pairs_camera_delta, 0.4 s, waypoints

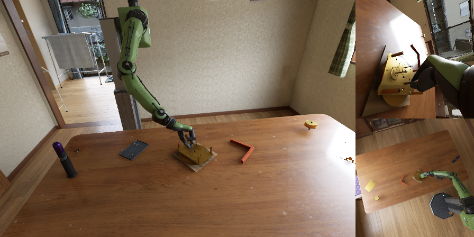R 62 139 955, 30 95 -3, 94 -29 18, 0, tips 15 41 124, 16 53 125, 6 44 70, -10 41 62. Base. Camera 1440, -6 -86 -51

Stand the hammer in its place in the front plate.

position x=-1 y=+2 z=+2 rotation rx=+0.1 ry=-0.2 rz=+0.1 grip=+1 thumb thumb_x=+0 thumb_y=+2 thumb_z=-1 index index_x=+1 index_y=-3 index_z=+0 middle middle_x=+0 middle_y=+0 middle_z=-1 ring ring_x=+0 ring_y=+0 ring_z=+0
